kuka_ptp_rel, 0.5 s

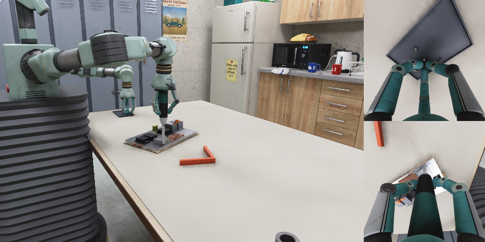R joints 115 65 -112 104 -110 105 41, 452 -381 166, 0 6 -100, -80 61 4, 26, tips 0 -22 145, 23 12 146, -10 9 144. L joints 74 43 -81 96 -137 109 95, 515 242 18, 0 0 -100, 21 98 0, 8, tips 0 12 147, 10 -6 147, -10 -6 146. Torso joints 272. Base. Camera -10 -1335 421, 48 83 -27, 87 -50 1

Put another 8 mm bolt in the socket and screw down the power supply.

R: PTP_REL {A1 -0.34, A2 0.07, A3 -0.11, A4 0.05, A5 -0.01, A6 -0.48, A7 0.18}
R: GRIP(10.9)
R: SET_index({index_x -0.8, index_y -0.3, index_z -1.0})
L: PTP_REL {A1 0.00, A2 -0.03, A3 -0.01, A4 -0.08, A5 0.02, A6 -0.02, A7 -0.04}
L: GRIP(7.9)
